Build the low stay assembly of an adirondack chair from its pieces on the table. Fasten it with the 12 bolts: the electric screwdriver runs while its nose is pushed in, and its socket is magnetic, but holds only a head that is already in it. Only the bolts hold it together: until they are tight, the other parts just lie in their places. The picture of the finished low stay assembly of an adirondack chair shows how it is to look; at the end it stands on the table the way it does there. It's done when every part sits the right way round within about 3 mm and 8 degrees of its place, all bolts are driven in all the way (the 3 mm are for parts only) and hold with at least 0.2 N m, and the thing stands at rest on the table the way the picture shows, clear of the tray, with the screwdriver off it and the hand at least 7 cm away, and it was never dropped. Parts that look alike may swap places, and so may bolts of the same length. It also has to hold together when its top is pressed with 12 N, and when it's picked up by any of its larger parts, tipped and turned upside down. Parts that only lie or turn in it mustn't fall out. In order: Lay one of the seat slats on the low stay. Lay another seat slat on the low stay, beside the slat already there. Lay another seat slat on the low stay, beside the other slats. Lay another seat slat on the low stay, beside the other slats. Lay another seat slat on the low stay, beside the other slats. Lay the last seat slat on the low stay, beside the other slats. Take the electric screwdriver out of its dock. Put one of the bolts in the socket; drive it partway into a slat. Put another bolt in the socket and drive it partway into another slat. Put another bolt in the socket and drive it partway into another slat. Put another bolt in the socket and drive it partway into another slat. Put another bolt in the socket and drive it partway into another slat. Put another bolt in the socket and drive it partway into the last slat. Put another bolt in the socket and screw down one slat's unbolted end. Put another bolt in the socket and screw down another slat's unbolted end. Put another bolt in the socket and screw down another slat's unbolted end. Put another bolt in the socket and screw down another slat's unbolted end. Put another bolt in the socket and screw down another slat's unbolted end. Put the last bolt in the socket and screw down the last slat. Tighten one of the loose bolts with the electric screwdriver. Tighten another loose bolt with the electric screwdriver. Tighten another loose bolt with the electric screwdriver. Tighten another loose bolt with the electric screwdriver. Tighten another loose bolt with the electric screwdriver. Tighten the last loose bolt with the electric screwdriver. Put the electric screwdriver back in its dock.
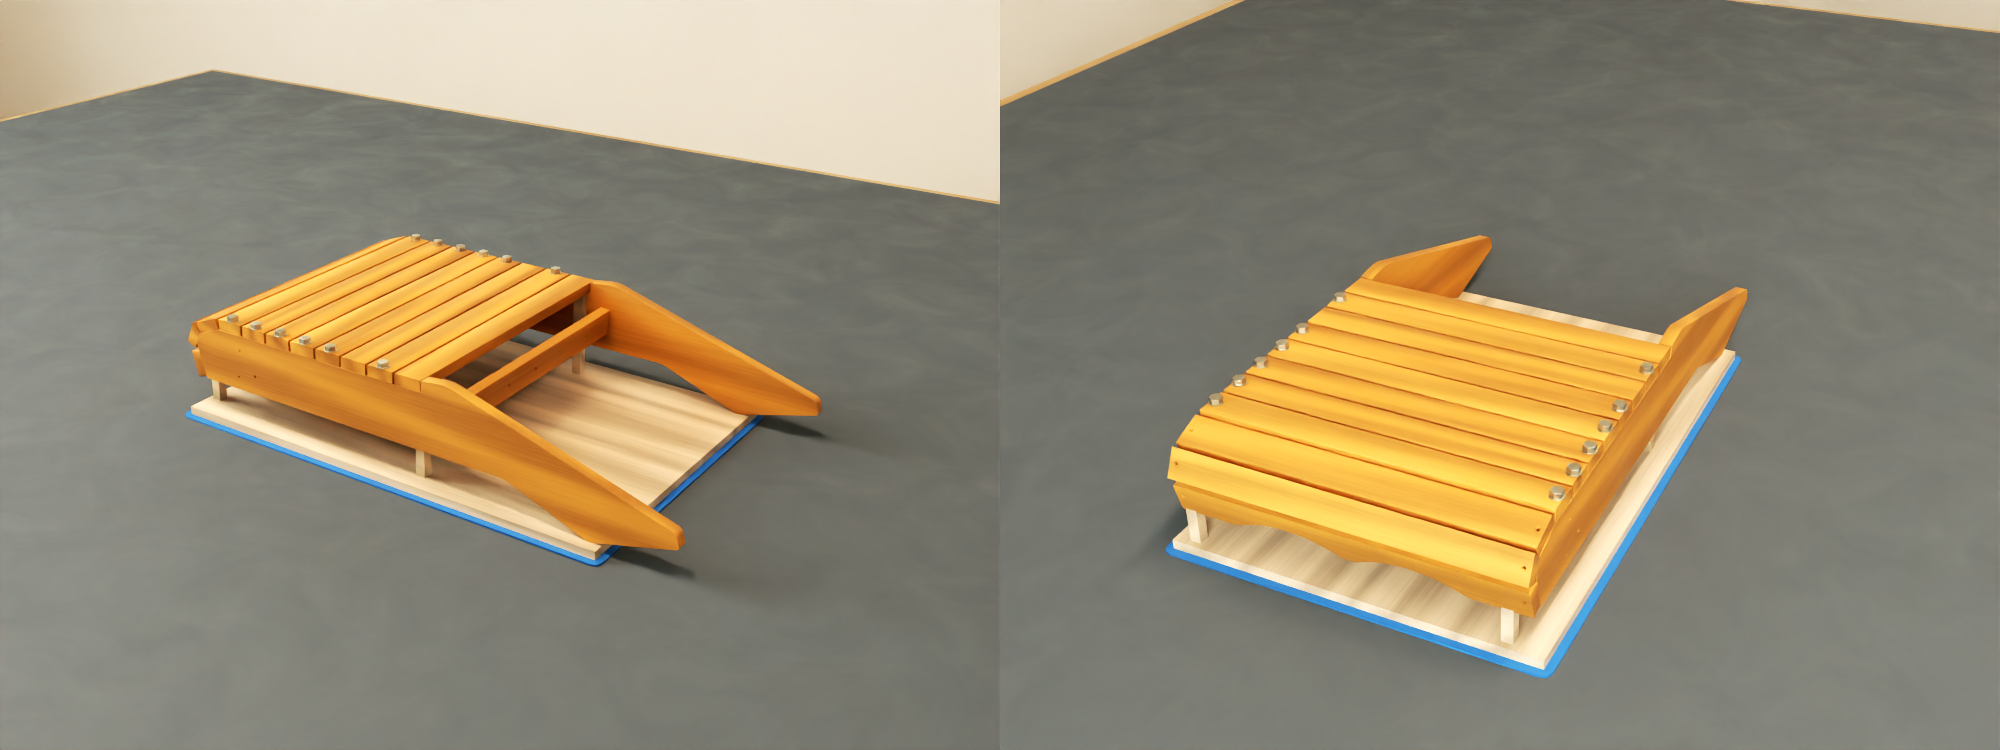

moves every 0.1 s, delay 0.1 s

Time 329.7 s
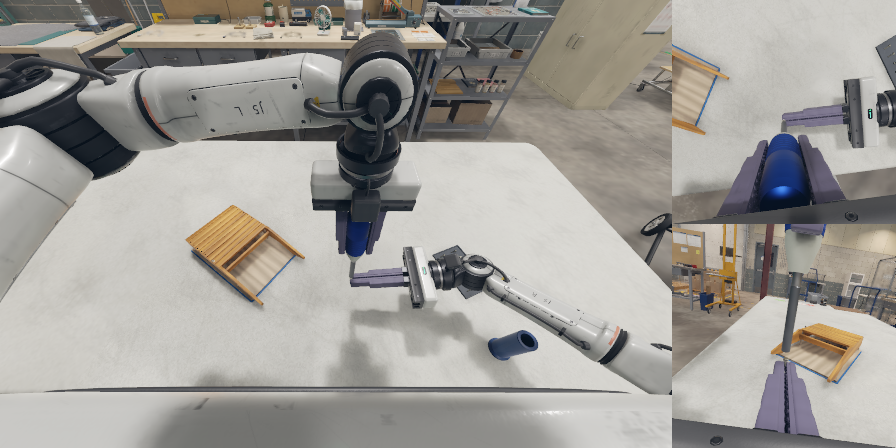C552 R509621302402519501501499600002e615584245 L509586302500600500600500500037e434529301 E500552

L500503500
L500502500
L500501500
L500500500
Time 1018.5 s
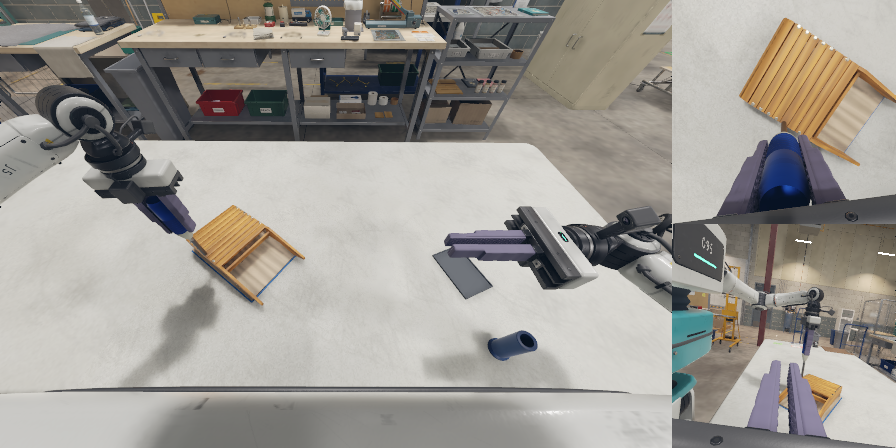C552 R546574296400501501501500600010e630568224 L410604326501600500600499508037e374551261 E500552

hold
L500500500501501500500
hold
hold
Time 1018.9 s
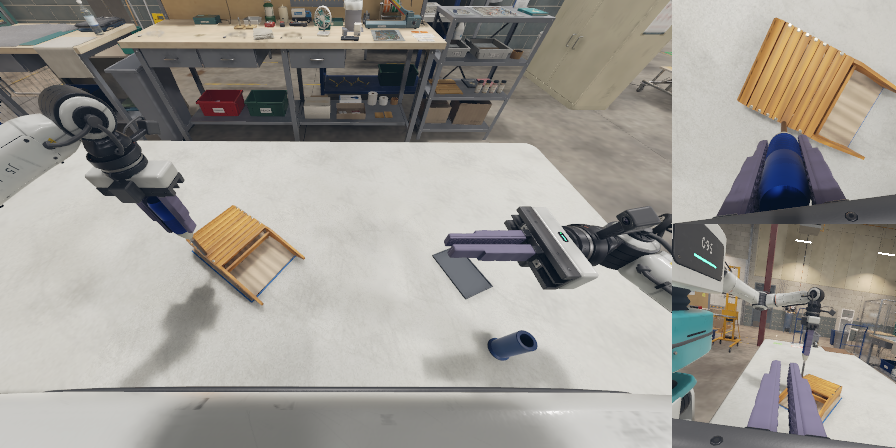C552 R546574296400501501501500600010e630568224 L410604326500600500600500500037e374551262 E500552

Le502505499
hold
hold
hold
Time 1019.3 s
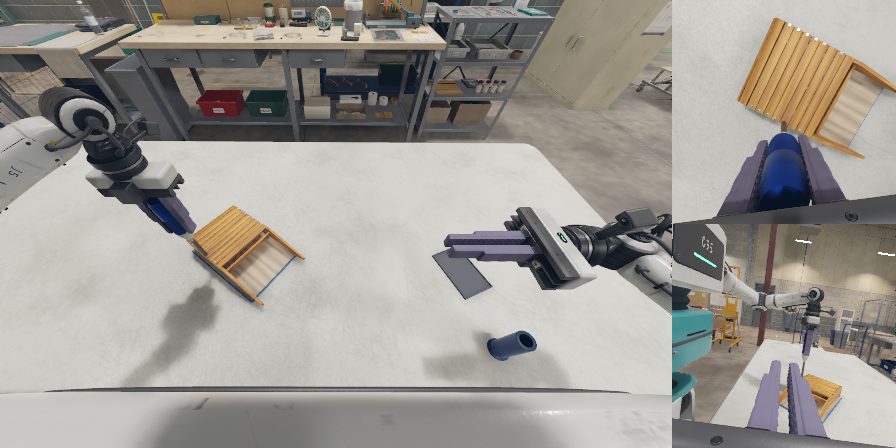C552 R546575296400501501501500600010e630568224 L410605326500600500600500501037e375553262 E500552

hold
hold
hold
hold
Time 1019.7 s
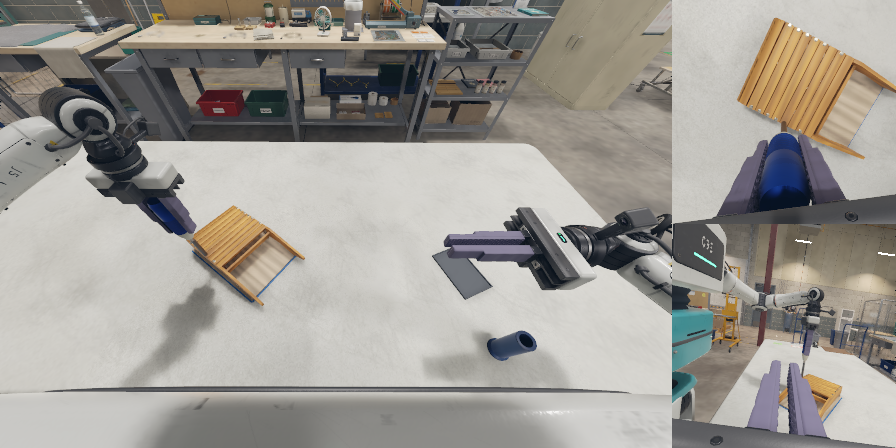C552 R546575296400501501501500600010e630568224 L410604326500600500600500501037e375553262 E500552

hold
hold
hold
hold
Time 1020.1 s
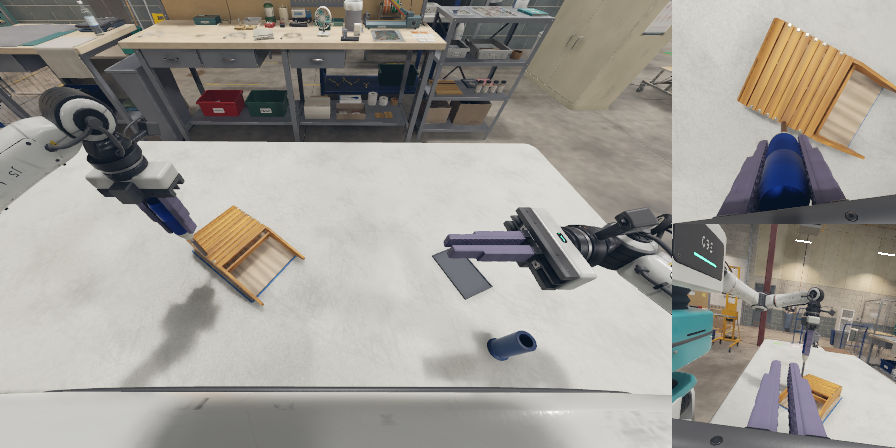C552 R546575296400501501501500600010e630568224 L410604326500600500600500501037e375553262 E500552

hold
hold
hold
hold
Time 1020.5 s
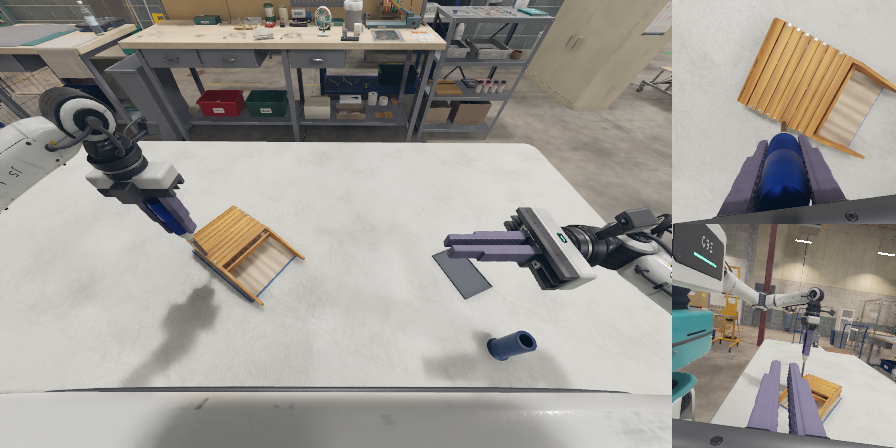C552 R546575296400501501501500600010e630568224 L410604326500600500600500501037e375553262 E500552

hold
hold
L500501500
L499502499
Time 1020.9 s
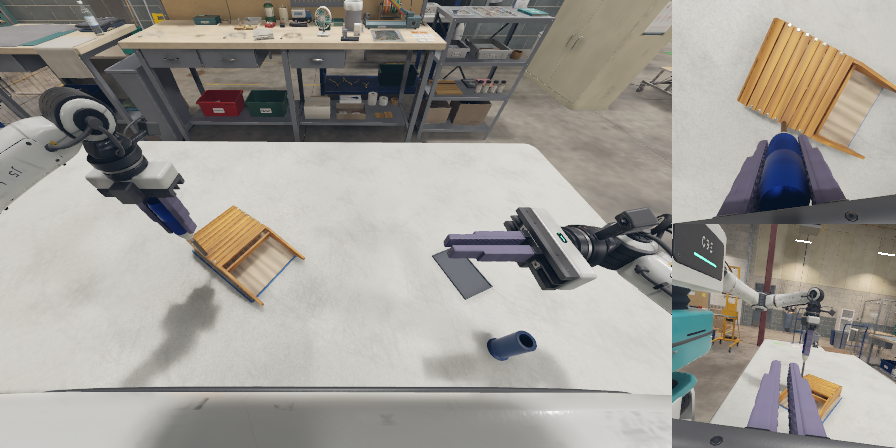C552 R546575296400501501501500600010e630568224 L410604326500600500600500501037e375553262 E500552

L499504499
L499505500
hold
L500504500
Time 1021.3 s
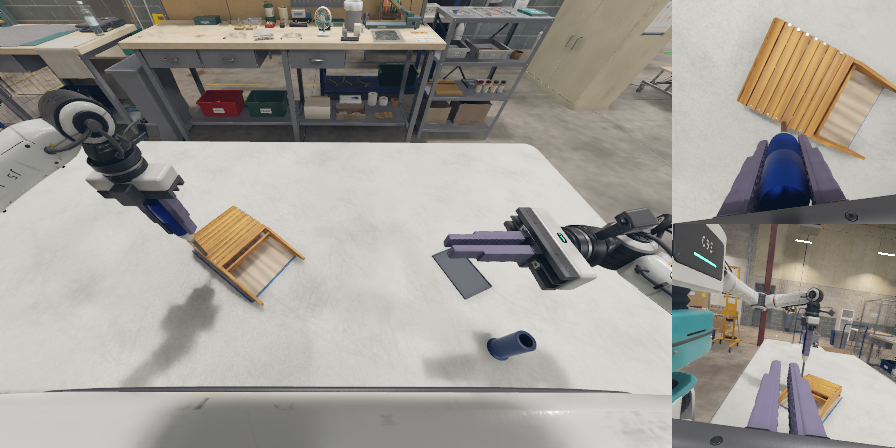C552 R546575296400501501501500600010e630568224 L410605326501600500600499501037e374553261 E500552

hold
hold
hold
L499504500
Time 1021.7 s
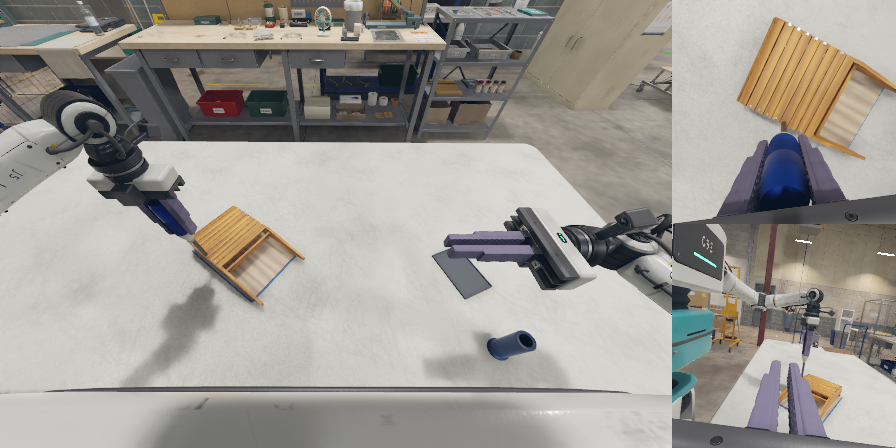C552 R546575296400501501501500600010e630568224 L410605326500600500600500501037e374553261 E500552

hold
hold
hold
hold
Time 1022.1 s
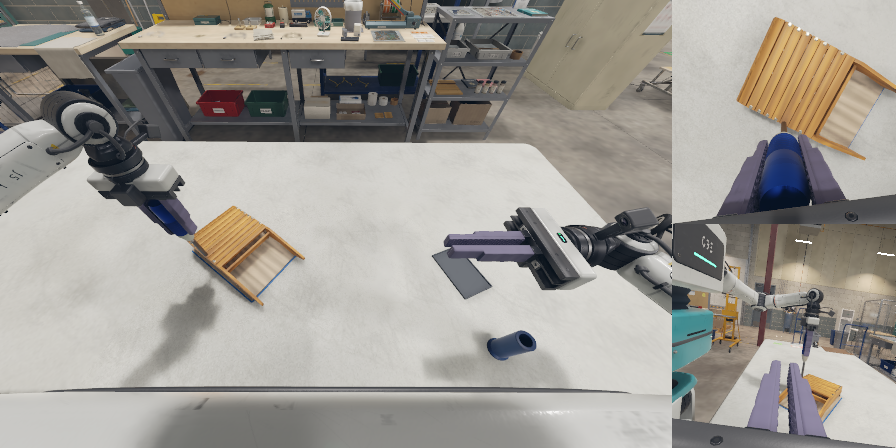C552 R546575296400501501501500600010e630568224 L410606326500600500600500501037e374553261 E500552

L500504500
hold
hold
hold
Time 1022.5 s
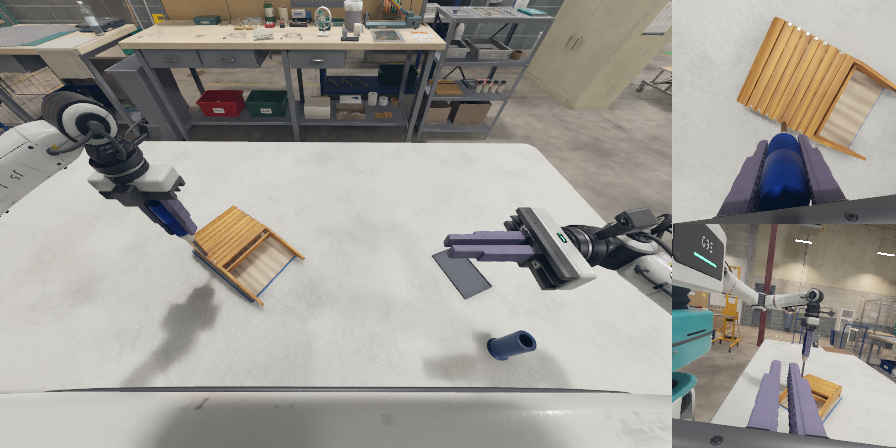C552 R546575296400501501501500600010e630568224 L410606326500600500600500501037e374553261 E500552

hold
hold
L499504500
hold
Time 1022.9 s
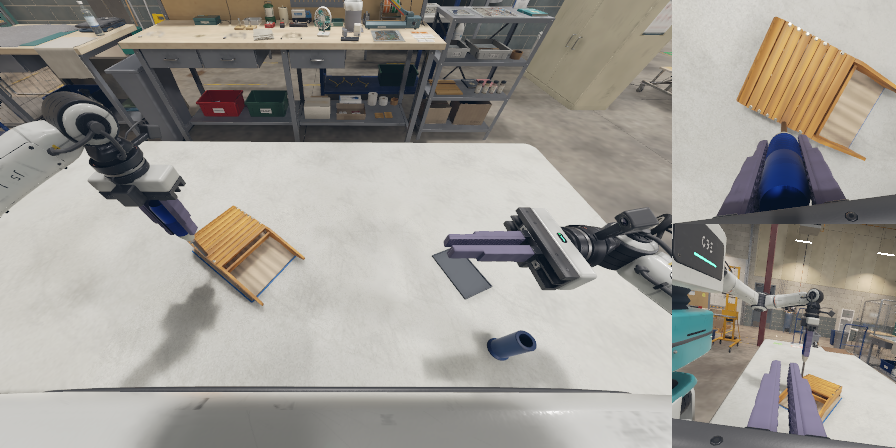C552 R546575296400501501501500600010e630568224 L410606326500600500600500501037e374553261 E500552

hold
hold
hold
L500504500
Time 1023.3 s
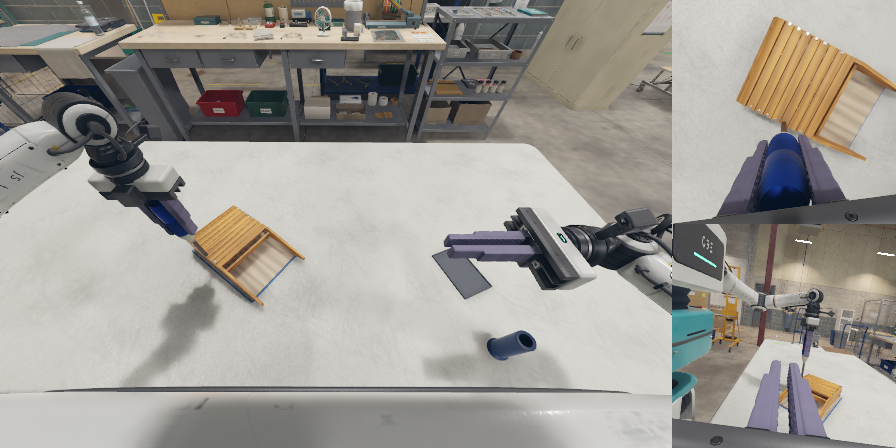C552 R546575296400501501501500600010e630568224 L410606326500600500600500501037e374554261 E500552

hold
hold
hold
hold
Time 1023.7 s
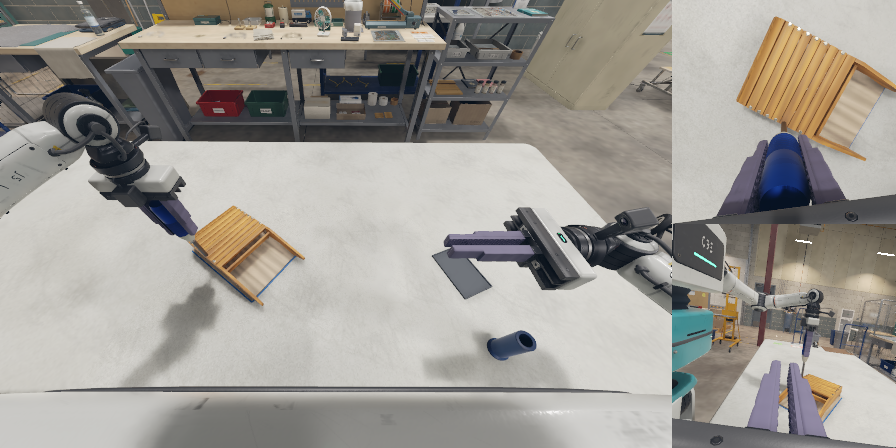C552 R546575296400501501501500600010e630568224 L410606326500600500600500501037e374554261 E500552

L499504500
hold
hold
hold
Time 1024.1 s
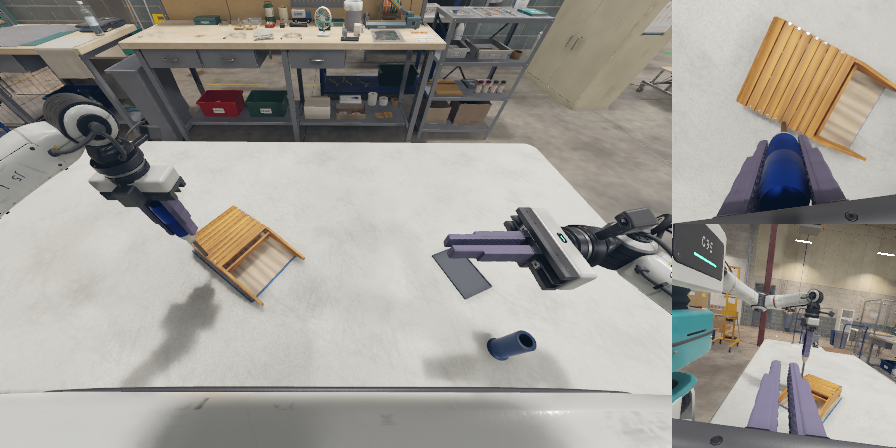C552 R546575296400501501501500600010e630568224 L410606326500600500600500501037e374554261 E500552

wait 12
L500502500
L500499500
L500488499
L502470498
L507459494e498480505
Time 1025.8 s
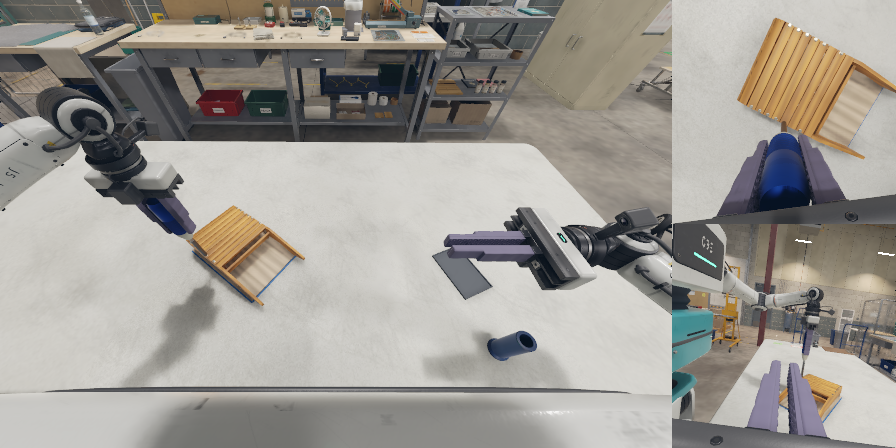C552 R546575296400501501501500600010e630568224 L410603326500600500600500501037e375553261 E500552

L515465486e495476502
L517485483e495482497
L513509487
L507521492
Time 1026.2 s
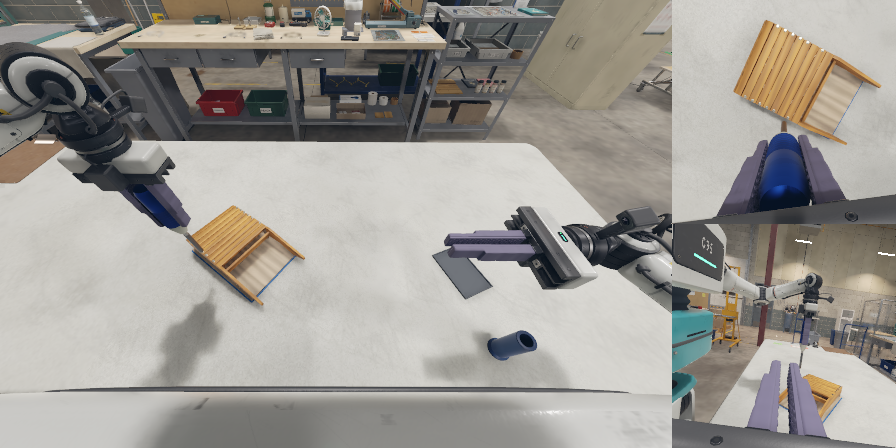C552 R546574296400501501501500600010e630568224 L416592321500600501600500500037e373545262 E500552

L503519496
L502511499
L501506499
L500502500
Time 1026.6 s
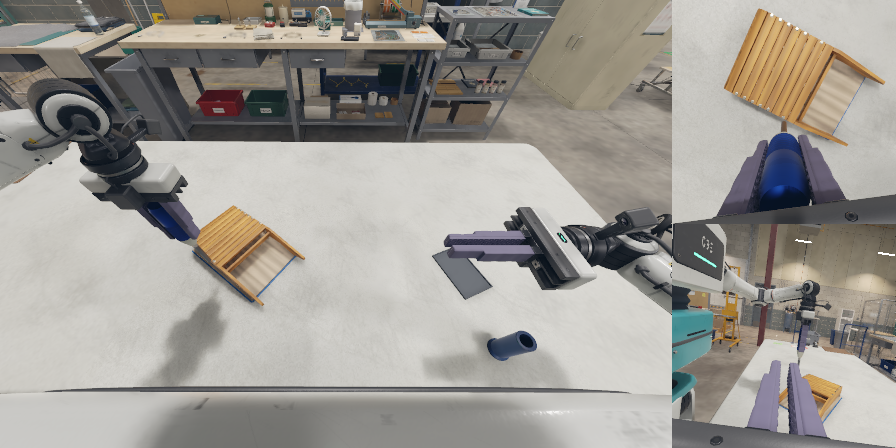C552 R546575296400501501501500600010e630568224 L418600319500600500600500501037e372547260 E500552

L500500500
hold
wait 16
L500499501
L500502504
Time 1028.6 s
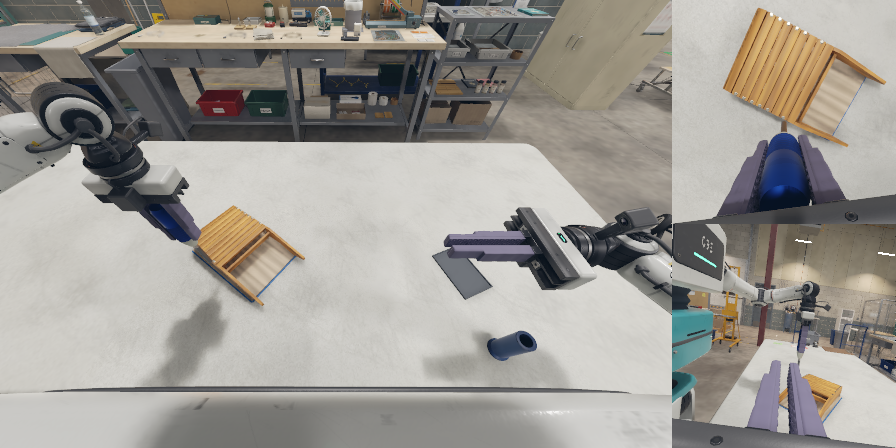C552 R546575296400501501501500600010e630568224 L418600319500600500600500501037e372547260 E500552

L500504506
L500505505
L500504503
L501503501
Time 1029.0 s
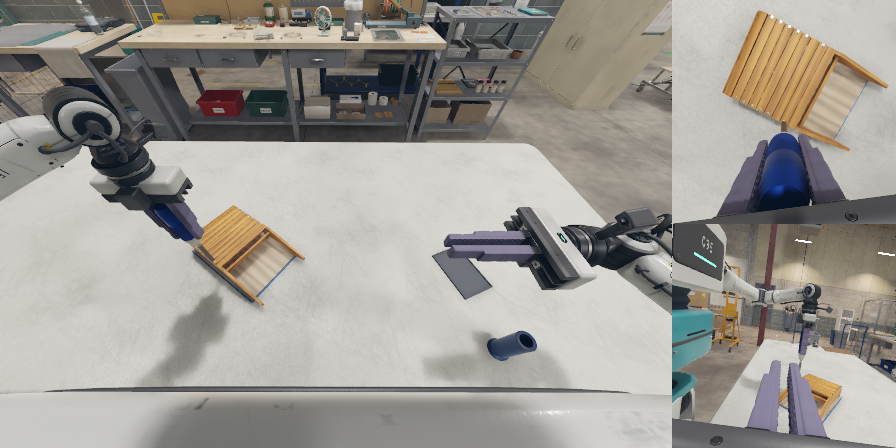C552 R546575296400501501501500600010e630568224 L418603321500600500600500501037e373548261 E500552

L501502500
L500501500
hold
L500500500
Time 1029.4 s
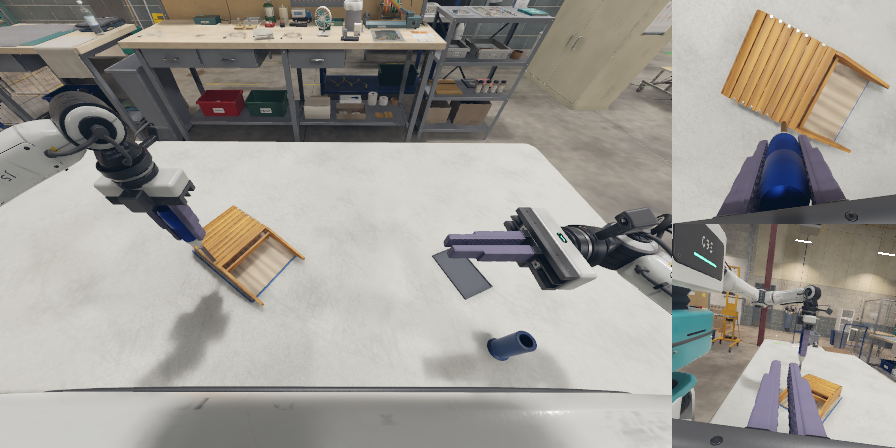C552 R546575296400501501501500600010e630568224 L418604321500600500600500500037e373548261 E500552

hold
hold
hold
hold
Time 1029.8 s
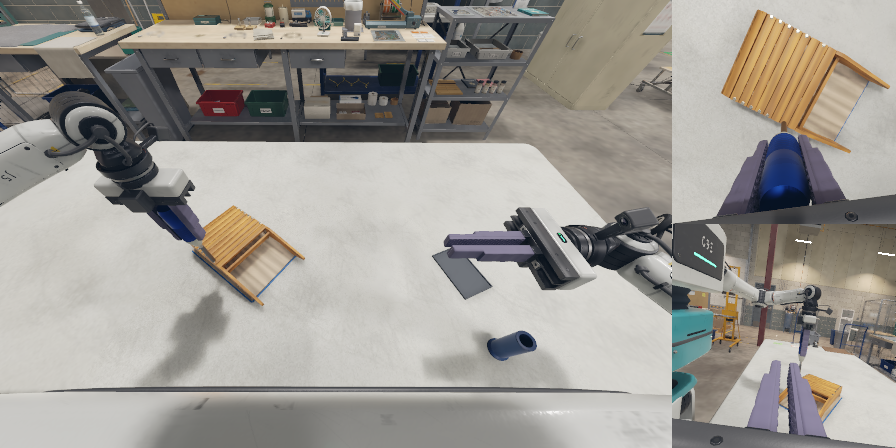C552 R546575296400501501501500600010e630568224 L418604321500600500600500501037e373548261 E500552

hold
hold
hold
hold
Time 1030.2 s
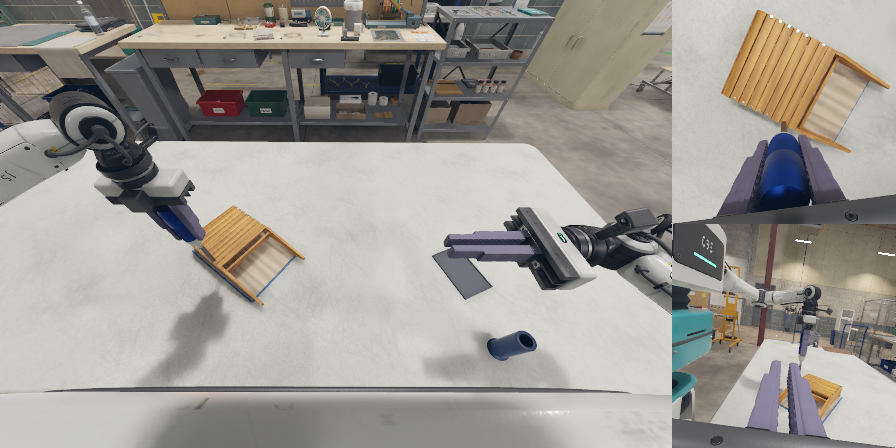C552 R546575296400501501501500600010e630568224 L418604321500600500600500501037e373548261 E500552

hold
hold
hold
hold
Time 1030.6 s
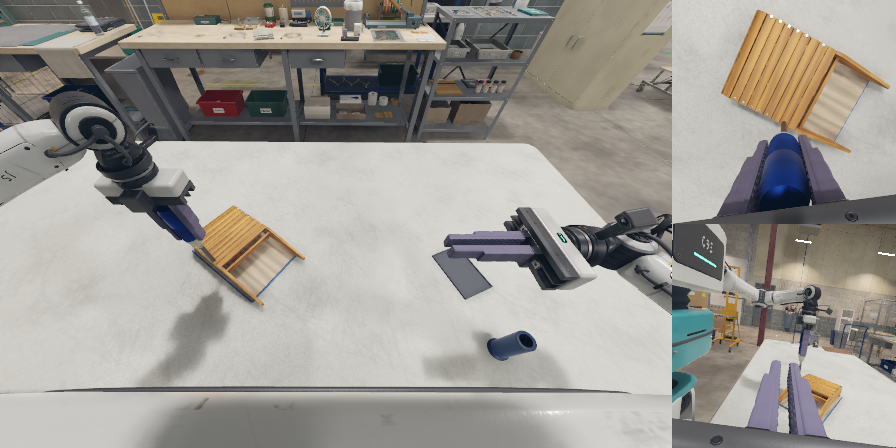C552 R546575296400501501501500600010e630568224 L418604321500600500600500501037e373548261 E500552

hold
hold
hold
hold
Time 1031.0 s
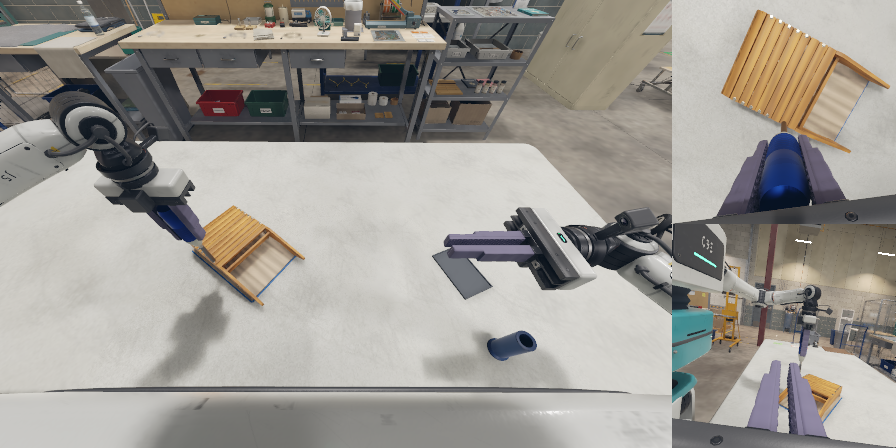C552 R546575296400501501501500600010e630568224 L418604321500600500600500501037e373548261 E500552

hold
hold
hold
L498500501
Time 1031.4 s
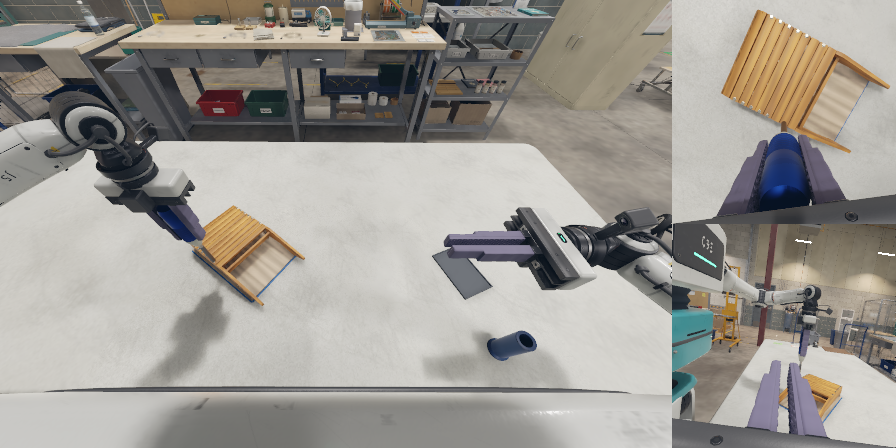C552 R546575296400501501501500600010e630568224 L418604321500600500600500501037e373548261 E500552

L497500502
hold
hold
L502499500
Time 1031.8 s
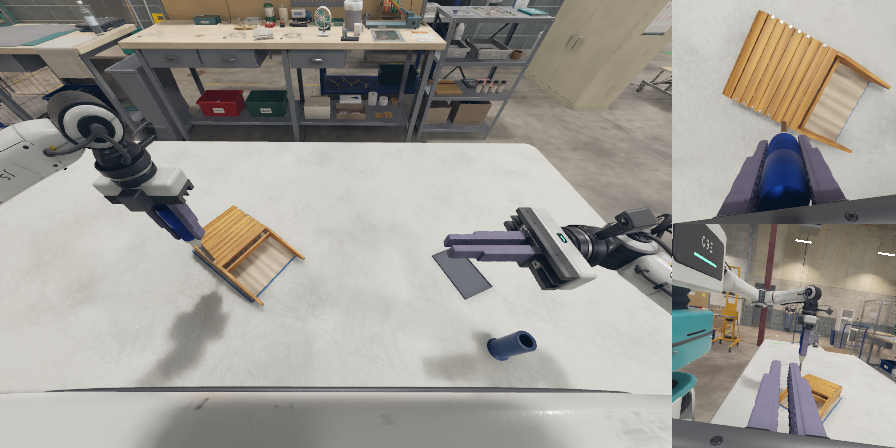C552 R546575296400501501501500600010e630568224 L417604322501600500600499501037e373548261 E500552

L504499499
L504499499
L502500499
L498500499
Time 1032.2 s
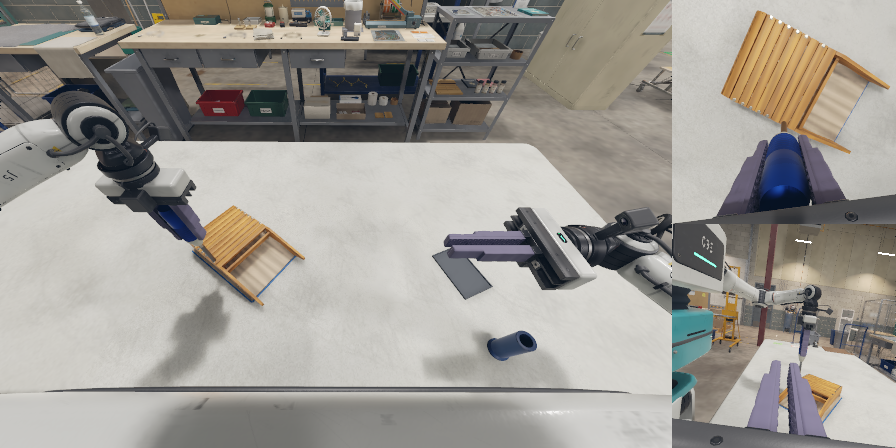C552 R546575296400501501501500600010e630568224 L418604321500600500600500501037e373549261 E500552

L496500498
hold
hold
L500500501
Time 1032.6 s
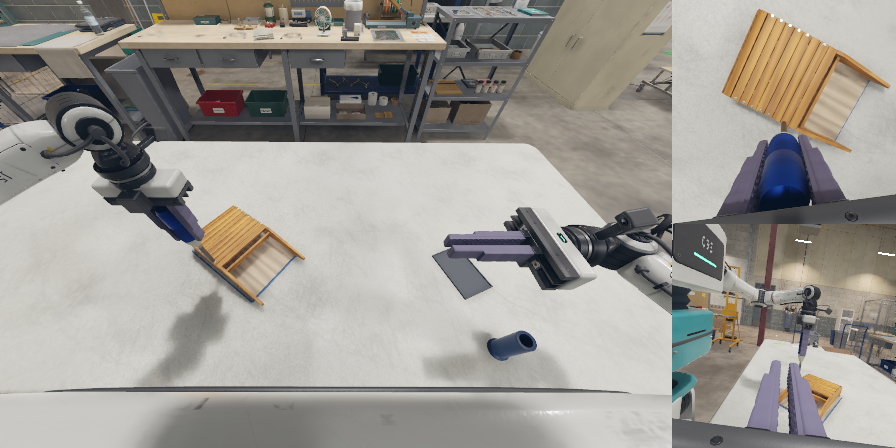C552 R546575296400501501501500600010e630568224 L417604321501600501600499501037e373548260 E500552

L501500502
hold
L500499501500503500500
L500499501501519500500
